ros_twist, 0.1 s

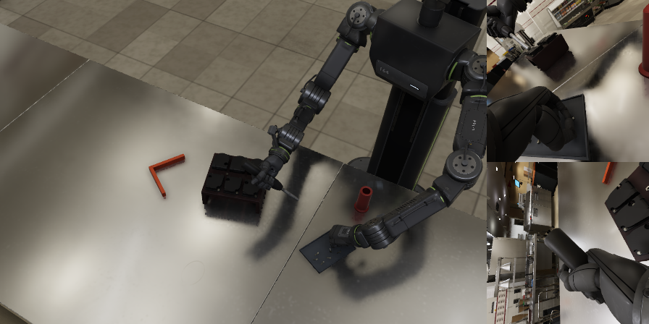R 733 -47 225, 72 64 24, 62 -45 -65, 0, tips 31 55 86, 17 30 60, 5 28 60, -7 25 56, -18 25 53. L 595 164 6, -12 -3 -99, -27 96 0, 0, tips 15 -33 90, 16 -44 91, 5 -37 55, -8 -35 49, -18 -34 45. Base. Camera 1361 515 1326, -45 -46 -76, -71 71 0

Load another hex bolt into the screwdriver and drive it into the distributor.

right_twist: {linear: {x: 0.000, y: 0.000, z: 0.000}, angular: {x: 0.00, y: 0.00, z: 0.00}}
right_gripper: {position: 0.000}
right_thumb: {thumb_x: 0.000, thumb_y: 0.000, thumb_z: 0.000}
right_index: {index_x: 0.000, index_y: 0.000, index_z: 0.000}
right_middle: {middle_x: 0.000, middle_y: 0.000, middle_z: 0.000}
right_ring: {ring_x: 0.000, ring_y: 0.000, ring_z: 0.000}
right_little: {little_x: 0.000, little_y: 0.000, little_z: 0.000}
left_twist: {linear: {x: 0.000, y: 0.000, z: 0.000}, angular: {x: 0.00, y: 0.00, z: 0.00}}
left_gripper: {position: 0.000}
left_thumb: {thumb_x: -0.003, thumb_y: 0.013, thumb_z: -0.001}
left_index: {index_x: 0.000, index_y: 0.000, index_z: 0.000}
left_middle: {middle_x: 0.000, middle_y: 0.000, middle_z: 0.000}
left_ring: {ring_x: 0.000, ring_y: 0.001, ring_z: 0.011}
left_little: {little_x: -0.002, little_y: 0.001, little_z: 0.010}
cmd_vel: {linear: {x: 0.000, y: 0.000}, angular: {z: 0.00}}
